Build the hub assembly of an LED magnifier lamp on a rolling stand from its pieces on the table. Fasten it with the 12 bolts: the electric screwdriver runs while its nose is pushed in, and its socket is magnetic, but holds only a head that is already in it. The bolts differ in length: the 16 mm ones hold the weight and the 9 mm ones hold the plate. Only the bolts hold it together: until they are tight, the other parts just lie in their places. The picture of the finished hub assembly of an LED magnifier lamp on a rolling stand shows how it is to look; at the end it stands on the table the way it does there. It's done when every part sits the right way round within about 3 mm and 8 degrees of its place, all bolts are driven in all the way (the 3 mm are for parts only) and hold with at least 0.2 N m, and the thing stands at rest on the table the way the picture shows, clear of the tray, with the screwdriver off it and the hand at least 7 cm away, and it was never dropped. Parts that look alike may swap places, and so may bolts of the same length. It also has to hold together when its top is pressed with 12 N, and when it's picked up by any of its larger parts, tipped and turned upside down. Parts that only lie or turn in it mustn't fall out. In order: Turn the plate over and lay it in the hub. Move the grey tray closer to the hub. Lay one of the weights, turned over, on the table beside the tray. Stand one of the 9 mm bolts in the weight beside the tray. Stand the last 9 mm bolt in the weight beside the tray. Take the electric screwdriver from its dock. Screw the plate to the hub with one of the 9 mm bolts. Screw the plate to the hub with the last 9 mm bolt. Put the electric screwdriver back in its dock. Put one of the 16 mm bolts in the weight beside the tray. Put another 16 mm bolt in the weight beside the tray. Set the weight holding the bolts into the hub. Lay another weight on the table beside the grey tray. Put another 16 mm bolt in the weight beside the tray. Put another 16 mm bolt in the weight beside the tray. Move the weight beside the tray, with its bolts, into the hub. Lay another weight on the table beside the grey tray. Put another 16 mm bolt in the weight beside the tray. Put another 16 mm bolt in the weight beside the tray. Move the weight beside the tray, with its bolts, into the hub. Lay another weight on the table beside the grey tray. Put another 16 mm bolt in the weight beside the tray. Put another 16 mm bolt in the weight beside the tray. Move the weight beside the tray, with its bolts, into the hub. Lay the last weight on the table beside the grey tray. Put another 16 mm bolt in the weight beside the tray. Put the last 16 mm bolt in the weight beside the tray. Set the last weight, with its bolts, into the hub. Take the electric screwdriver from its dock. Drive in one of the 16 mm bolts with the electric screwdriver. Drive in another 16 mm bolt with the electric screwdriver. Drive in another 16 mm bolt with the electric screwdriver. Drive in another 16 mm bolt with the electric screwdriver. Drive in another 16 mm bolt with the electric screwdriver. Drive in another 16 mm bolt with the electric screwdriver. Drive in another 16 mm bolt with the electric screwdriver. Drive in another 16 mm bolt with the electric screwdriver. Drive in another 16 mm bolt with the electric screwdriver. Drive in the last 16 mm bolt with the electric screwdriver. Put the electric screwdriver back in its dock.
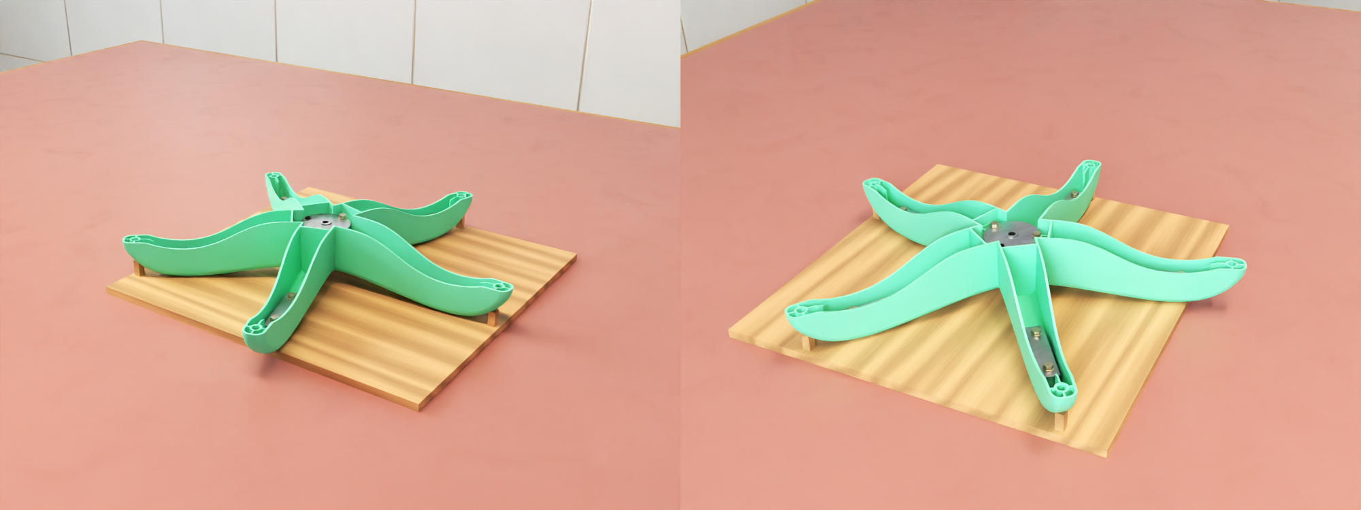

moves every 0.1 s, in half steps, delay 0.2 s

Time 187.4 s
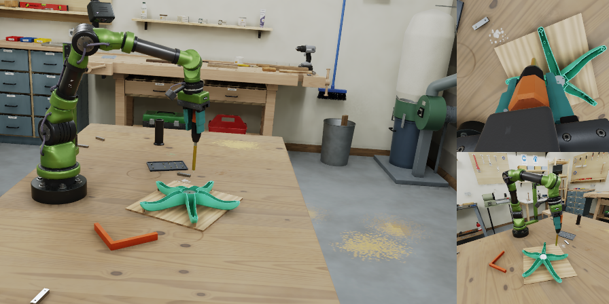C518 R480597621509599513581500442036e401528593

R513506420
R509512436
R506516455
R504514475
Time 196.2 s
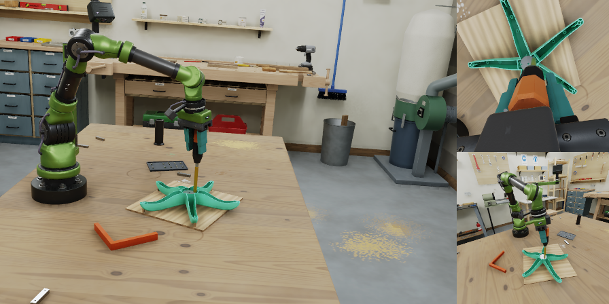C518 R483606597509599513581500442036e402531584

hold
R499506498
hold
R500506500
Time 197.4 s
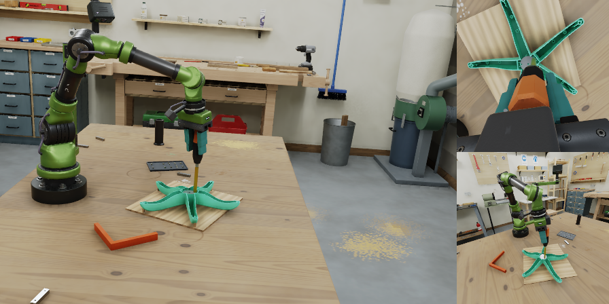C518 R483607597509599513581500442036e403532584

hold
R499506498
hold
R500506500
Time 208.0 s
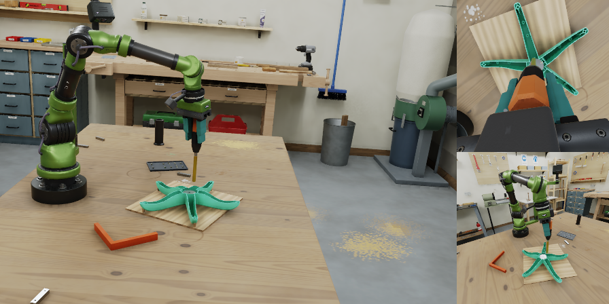C518 R481599605508599513584500446036e400530587

R477502590
R479504588
R478506587e504500515
R478510587
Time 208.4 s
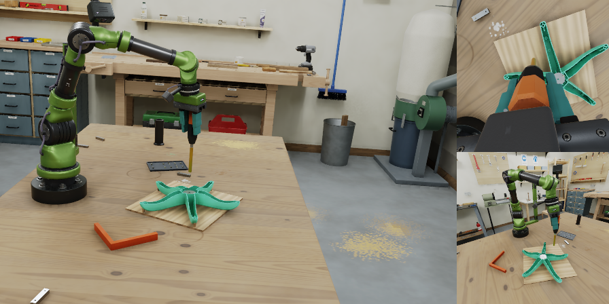C518 R476599624508599512584500446036e398527594

R478512587
R478512587
R479516586
R478520584
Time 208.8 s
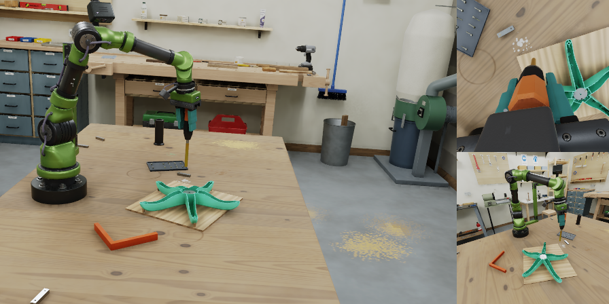C518 R471602643508599512584500446036e400527598

R479524578
R482526569
R488528554
R492526539
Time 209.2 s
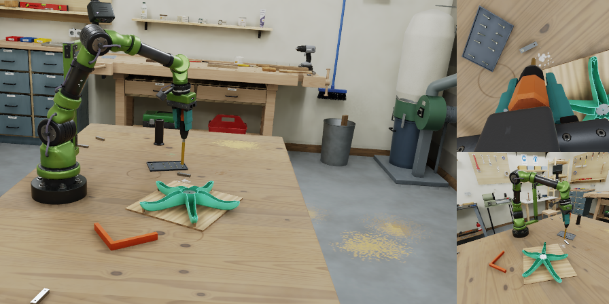C518 R467607661508599512584500446036e405529603

R496518521
R499512506
hold
R500500500
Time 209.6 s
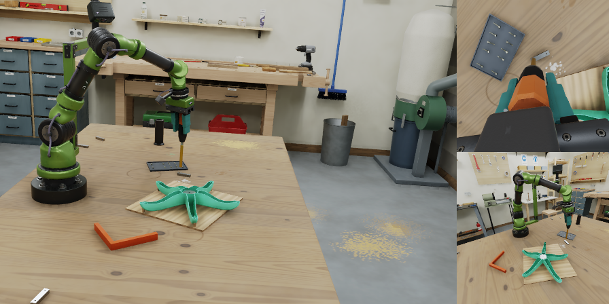C518 R465612669508599513584500446036e410531606

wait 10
R499504498
R496510495
R496512495
R498510497
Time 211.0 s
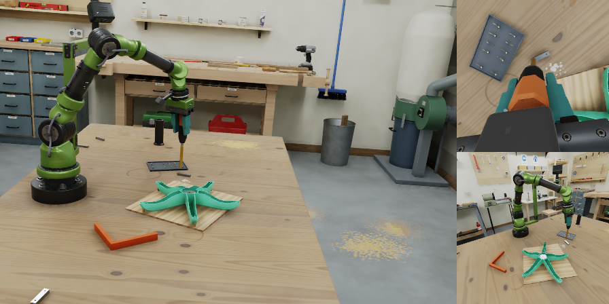C518 R465613669509599513584500446036e411532606

R498510497
R499508498
R500506500
R500506500
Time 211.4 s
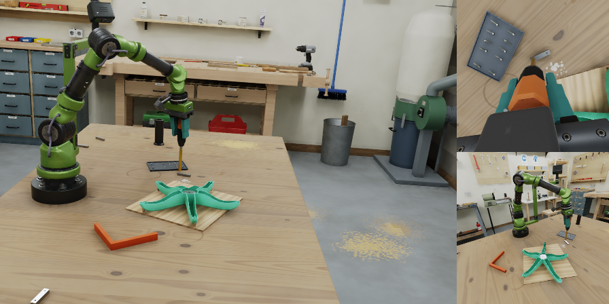C518 R464616668508599513584500446036e411532606

R500506500
R498506501
R500508500
R500508500
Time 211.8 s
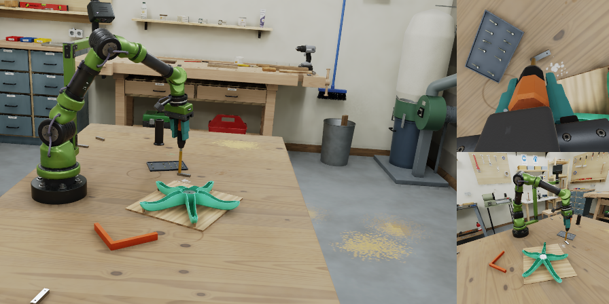C518 R464617668509599513584500446036e411532606

hold
hold
R499502498
R499500498
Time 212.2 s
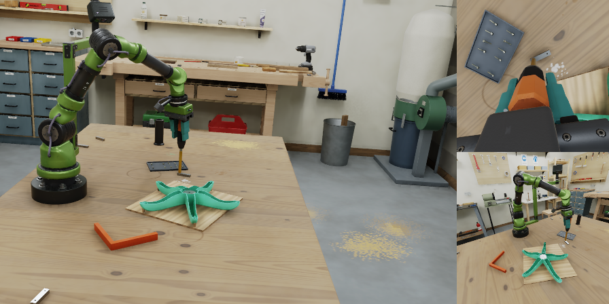C518 R464618668509599513584500446036e412532606

R500500500
hold
hold
hold
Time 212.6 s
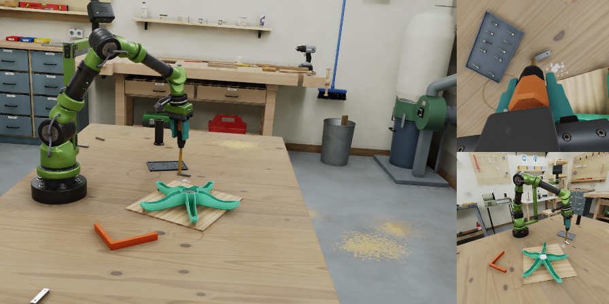C518 R464617668509599513584500446036e411532606

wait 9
R499500498
R499498498
R500490500
R500480500
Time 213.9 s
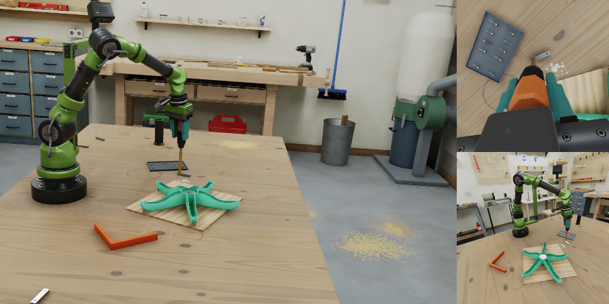C518 R464617668509599513584500446036e411532606

R500468497
R501462492
R504460479
R508458464
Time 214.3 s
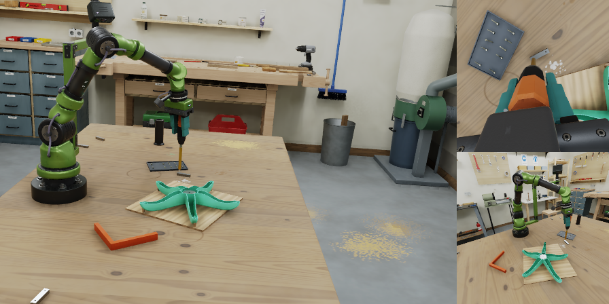C518 R464613667508599513584500446036e409531606

R510462447e473488478
R512468433
R514474422
R514476419
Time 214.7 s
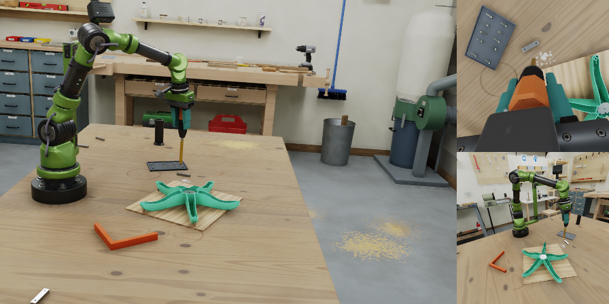C518 R466604657508599513584500446036e404528603

R516478418
R516482415
R517486412
R517488412
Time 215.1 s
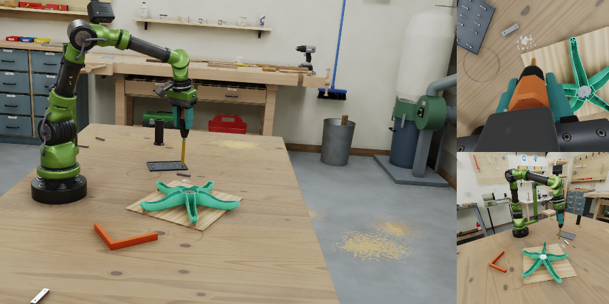C518 R470599637508599513584500446036e395526599

R517490412
R517492412
R516498415
R516506421
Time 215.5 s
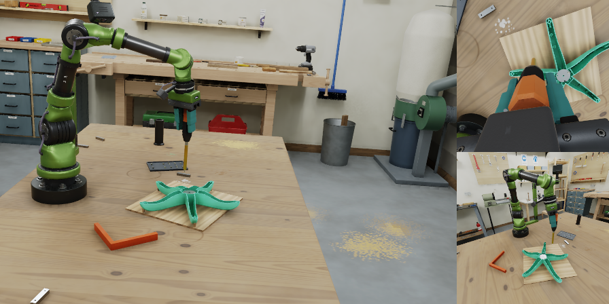C518 R473597620508599513584500446036e394525596

R512512436
R508514454
R505514474
R502510489e505504486
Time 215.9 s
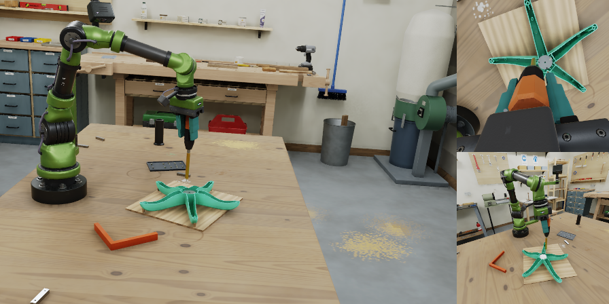C518 R476599604508599513584500446036e395527591

R502506496
hold
hold
hold
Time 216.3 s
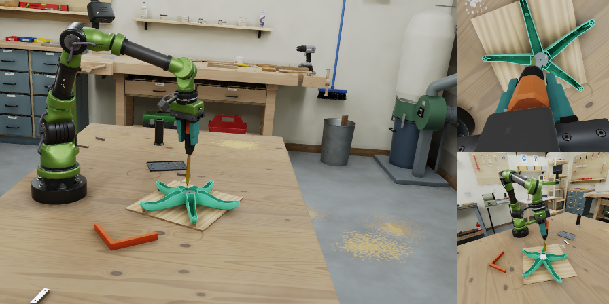C518 R476601601508599513584500446036e396528589

hold
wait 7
R498504497
R496508495
R495508494
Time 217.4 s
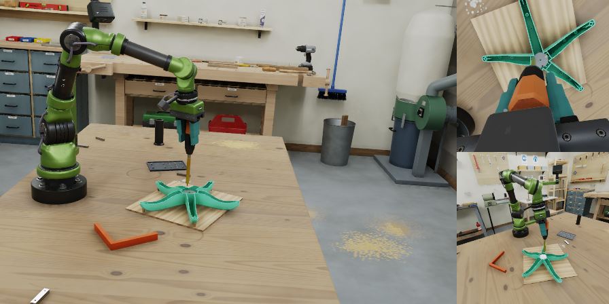C518 R476601601508599513584500446036e396528589

R495508494
R498506497
hold
R498502501
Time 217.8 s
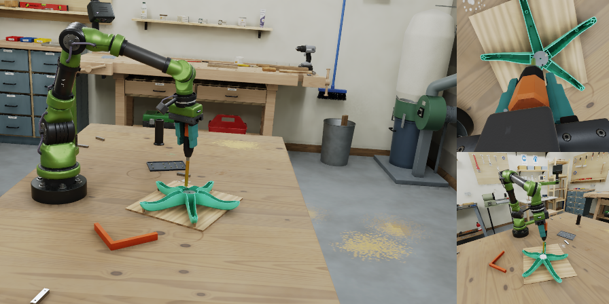C518 R476604600508599513584500446036e395528588

R498504501
R500504500
R500504500
hold
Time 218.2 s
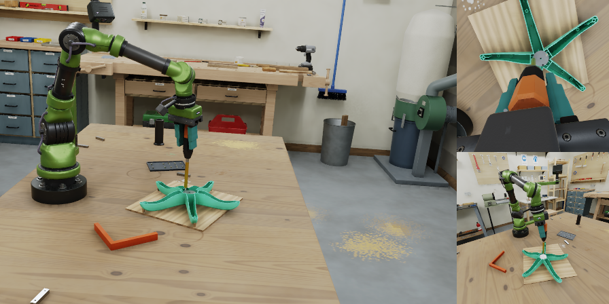C518 R475605600508599513584500446036e395528588

R500502500
hold
hold
hold
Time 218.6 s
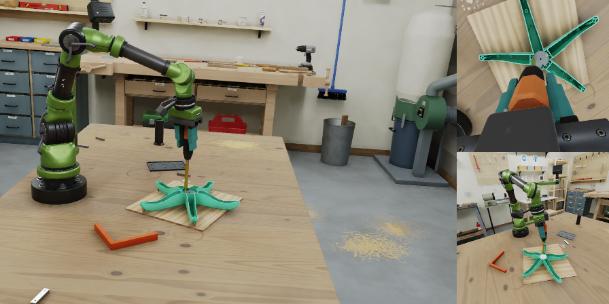C518 R475606600509599513584500446036e396528588

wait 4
R500500500
R500502500
R500504500
R500504500
R500504500
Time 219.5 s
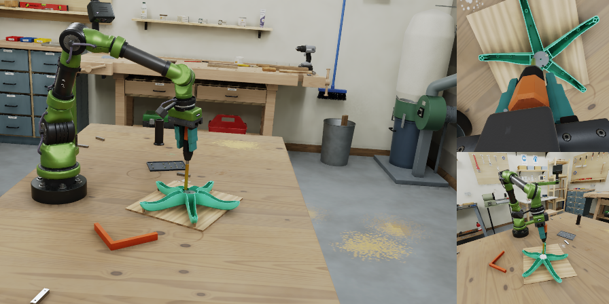C518 R475606600508599513584500446036e396528588

R499506498
hold
R499506498
hold
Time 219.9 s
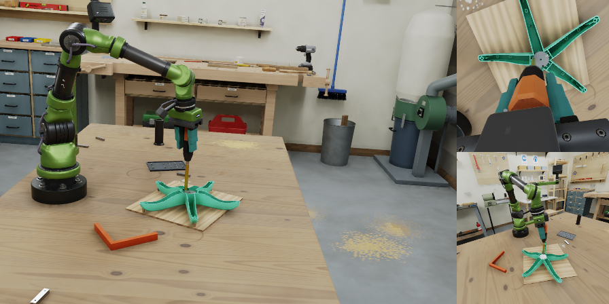C518 R475607600509599513584500446036e396528588

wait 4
R500506500
hold
hold
R499506498
hold
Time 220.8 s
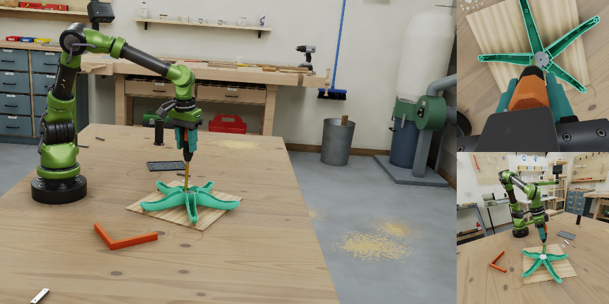C518 R475607600508599513584500446036e396528588

hold
R500506500
hold
hold
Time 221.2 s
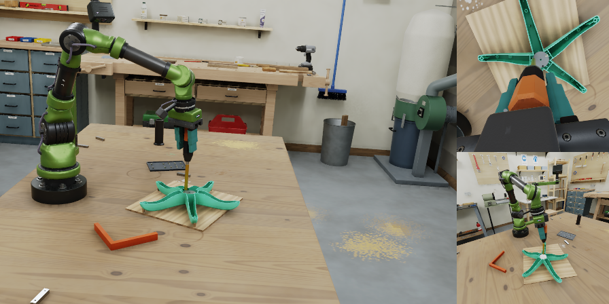C518 R475607600509599513584500446036e396528588

hold
hold
R497508500
hold
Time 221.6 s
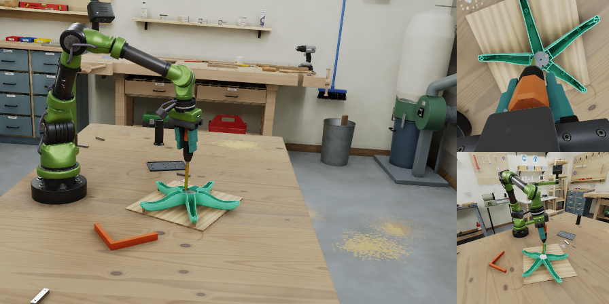C518 R476607600508599513584500446036e396528588

hold
hold
hold
hold
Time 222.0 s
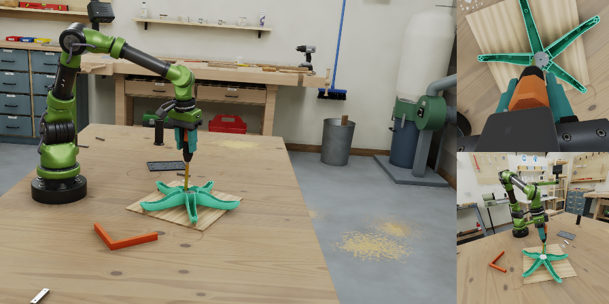C518 R475607600509599513584500446036e396528588

hold
R499508498
hold
hold
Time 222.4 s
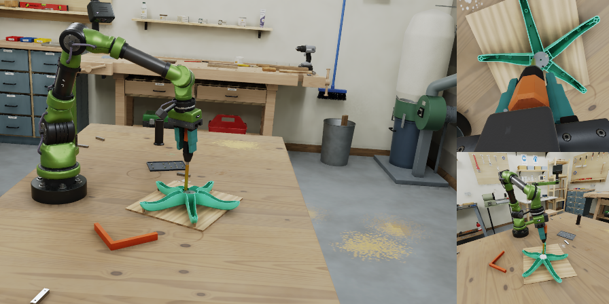C518 R475607600509599513584500446036e396528588

hold
hold
hold
R500508500
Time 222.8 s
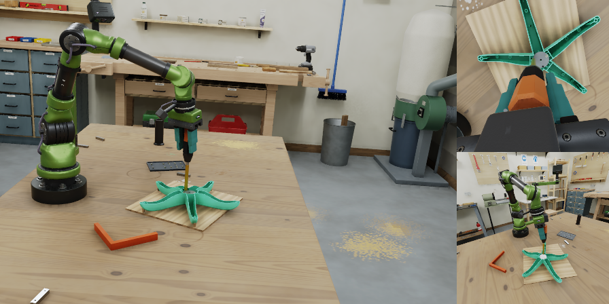C518 R475607600509599513584500446036e396528588

hold
hold
hold
hold
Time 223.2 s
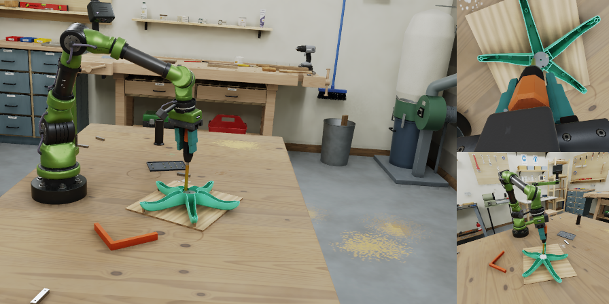C518 R475608600508599513584500446036e396528588

hold
hold
R499508498
hold
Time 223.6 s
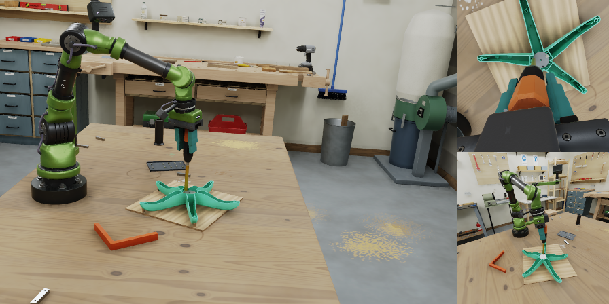C518 R475608600508599513584500446036e396528588

hold
hold
hold
hold
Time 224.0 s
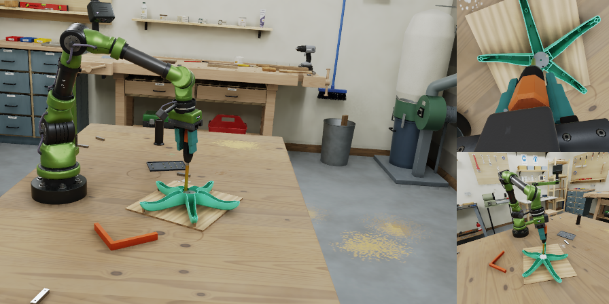C518 R475608600508599513584500446036e396528588

R500508500
hold
hold
hold
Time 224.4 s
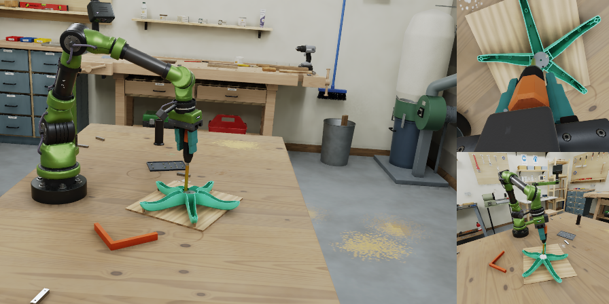C518 R476608600508599513584500446036e397528587

hold
hold
hold
R499508498
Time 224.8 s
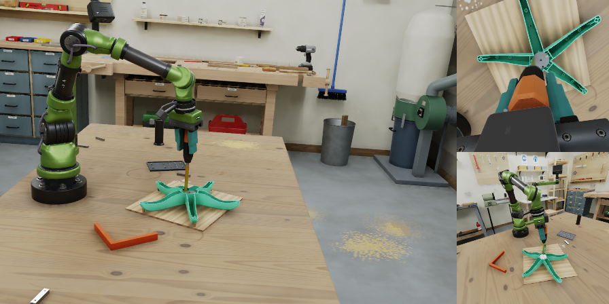C518 R476608600508599513584500446036e397528587

hold
hold
hold
hold
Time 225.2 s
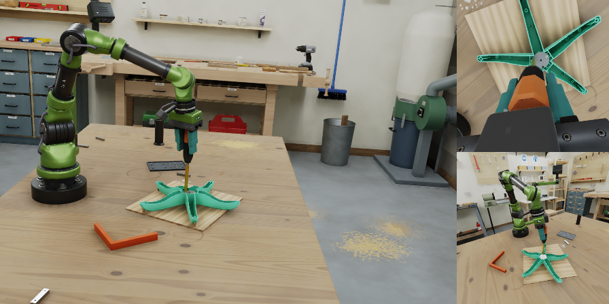C518 R476608600508599513584500446036e397528587

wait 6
R498500501
R500496503
R501498502500496500500
R500498500501492502500
R500496500501492502500
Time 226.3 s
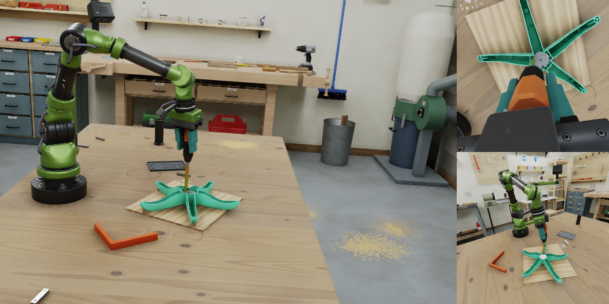C518 R476607600508599513585500447036e397528588

R500490500
R500484500
R500484500
R500490500
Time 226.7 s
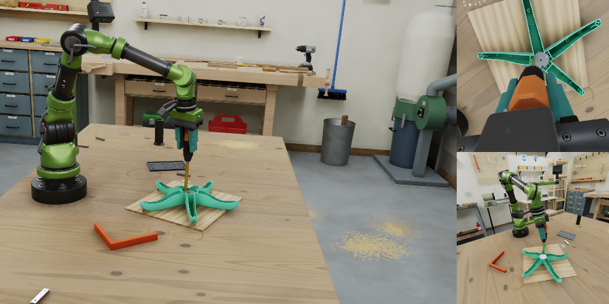C518 R476606600507599513587501450036e397528587

hold
hold
hold
hold
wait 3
